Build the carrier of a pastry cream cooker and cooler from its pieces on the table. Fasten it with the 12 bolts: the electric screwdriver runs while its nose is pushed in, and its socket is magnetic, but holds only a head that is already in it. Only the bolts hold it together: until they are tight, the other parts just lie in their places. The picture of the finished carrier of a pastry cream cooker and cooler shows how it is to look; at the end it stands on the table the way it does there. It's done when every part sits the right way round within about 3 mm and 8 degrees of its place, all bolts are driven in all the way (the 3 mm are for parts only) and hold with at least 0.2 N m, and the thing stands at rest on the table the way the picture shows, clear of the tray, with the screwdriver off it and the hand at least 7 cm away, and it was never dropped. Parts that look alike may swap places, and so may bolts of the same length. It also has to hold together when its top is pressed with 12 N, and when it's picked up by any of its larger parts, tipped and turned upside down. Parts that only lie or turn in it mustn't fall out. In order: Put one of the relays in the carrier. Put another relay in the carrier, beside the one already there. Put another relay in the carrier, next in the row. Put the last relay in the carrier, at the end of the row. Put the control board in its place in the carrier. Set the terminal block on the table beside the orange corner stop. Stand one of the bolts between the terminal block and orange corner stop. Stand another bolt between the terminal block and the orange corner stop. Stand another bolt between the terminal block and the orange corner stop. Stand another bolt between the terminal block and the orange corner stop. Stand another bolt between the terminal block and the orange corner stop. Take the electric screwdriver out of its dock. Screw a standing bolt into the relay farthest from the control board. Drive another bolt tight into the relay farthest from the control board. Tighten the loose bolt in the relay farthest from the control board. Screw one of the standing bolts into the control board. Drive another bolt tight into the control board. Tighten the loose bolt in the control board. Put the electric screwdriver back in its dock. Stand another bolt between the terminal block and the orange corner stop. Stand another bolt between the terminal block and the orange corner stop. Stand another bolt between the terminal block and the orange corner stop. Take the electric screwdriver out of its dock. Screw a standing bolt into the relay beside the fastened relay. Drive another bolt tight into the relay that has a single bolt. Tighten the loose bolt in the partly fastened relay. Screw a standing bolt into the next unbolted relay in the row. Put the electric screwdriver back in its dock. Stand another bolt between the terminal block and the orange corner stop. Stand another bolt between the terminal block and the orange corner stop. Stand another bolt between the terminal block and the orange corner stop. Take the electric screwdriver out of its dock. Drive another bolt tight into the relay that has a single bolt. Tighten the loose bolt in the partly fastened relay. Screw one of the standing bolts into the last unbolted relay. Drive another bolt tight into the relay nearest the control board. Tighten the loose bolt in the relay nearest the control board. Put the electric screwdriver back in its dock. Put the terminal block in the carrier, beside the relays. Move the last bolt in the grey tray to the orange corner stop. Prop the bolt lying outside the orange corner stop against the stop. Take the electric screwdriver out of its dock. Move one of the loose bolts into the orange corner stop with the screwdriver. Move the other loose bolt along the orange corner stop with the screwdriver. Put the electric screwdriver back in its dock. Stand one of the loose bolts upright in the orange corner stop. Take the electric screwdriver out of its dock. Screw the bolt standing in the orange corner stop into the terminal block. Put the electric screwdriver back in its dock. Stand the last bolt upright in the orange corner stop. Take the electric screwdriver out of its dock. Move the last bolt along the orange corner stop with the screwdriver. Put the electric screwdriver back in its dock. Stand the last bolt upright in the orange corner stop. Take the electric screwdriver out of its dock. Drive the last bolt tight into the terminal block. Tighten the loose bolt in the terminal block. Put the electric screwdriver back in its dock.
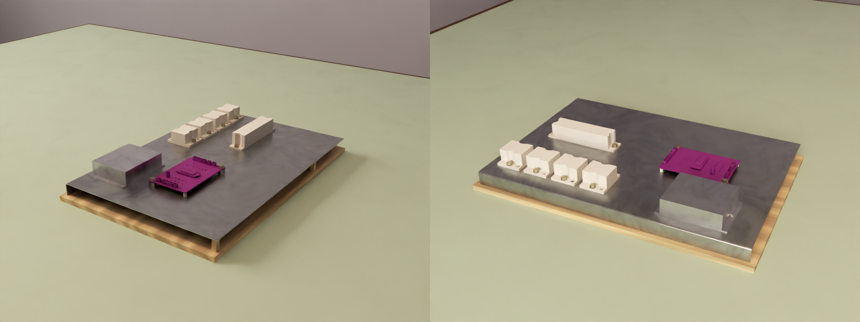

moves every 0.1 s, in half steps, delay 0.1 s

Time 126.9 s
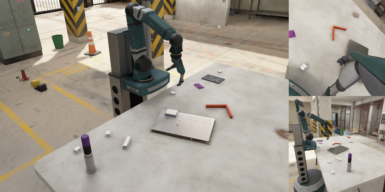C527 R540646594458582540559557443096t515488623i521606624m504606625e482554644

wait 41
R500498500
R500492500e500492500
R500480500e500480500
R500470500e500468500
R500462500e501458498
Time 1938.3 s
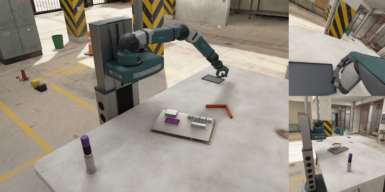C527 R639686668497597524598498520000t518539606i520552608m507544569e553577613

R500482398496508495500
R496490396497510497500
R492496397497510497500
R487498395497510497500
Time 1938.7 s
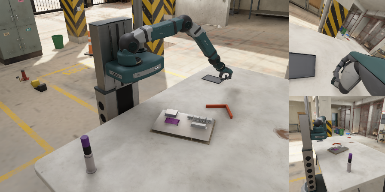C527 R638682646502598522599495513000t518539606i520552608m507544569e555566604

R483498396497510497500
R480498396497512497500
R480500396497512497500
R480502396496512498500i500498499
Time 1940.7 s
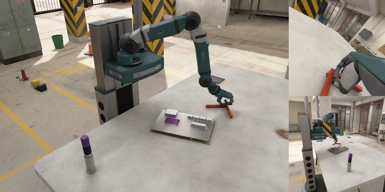C527 R620691577515598511598486484000t518539606i519552608m507544569e559559573

hold
hold
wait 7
R499500498
hold
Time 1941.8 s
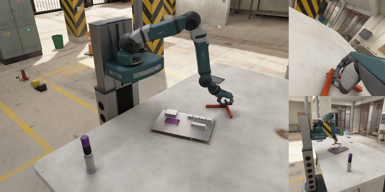C527 R620691577515598511598486484000t518539606i519552608m507544569e559559573

R499502498
hold
Rt501503498
hold
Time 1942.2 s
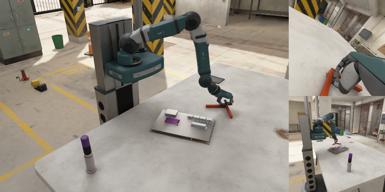C527 R620691577515598511598486484000t518539606i519552608m507544569e559559573

hold
hold
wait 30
R500500500
hold
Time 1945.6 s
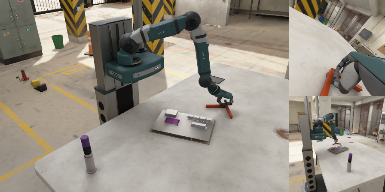C527 R620691577515598511598486484000t518539606i519552608m507544569e559559573

hold
hold
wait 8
Rt500503498
hold
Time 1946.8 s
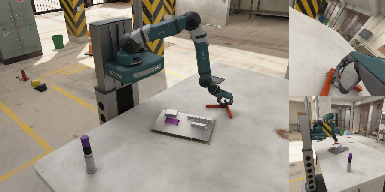C527 R620691577515598511598486484000t518539606i519552608m507544569e559559573

hold
hold
Rt500502499
hold
hold
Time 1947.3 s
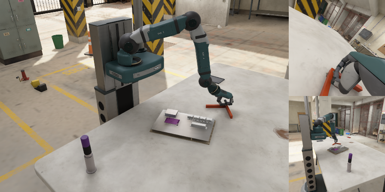C527 R620691577515598511598486484000t518539606i519552608m507544569e559559573

Ri500499500m500500501
hold
R501502502
Rm500500501
